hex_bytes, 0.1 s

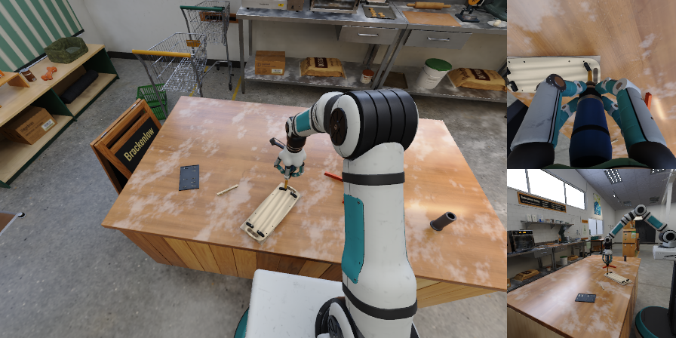R 153 744 576, 1 100 2, 100 -1 -7, 28, tips 0 -26 145, 22 -7 146, 12 16 146, -11 16 145, -23 -7 145. Base. Camera 900, 0 78 62, 100 0 0

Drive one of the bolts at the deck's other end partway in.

801801806800800800EB5800800800800800800800800800800800800800800800800800800
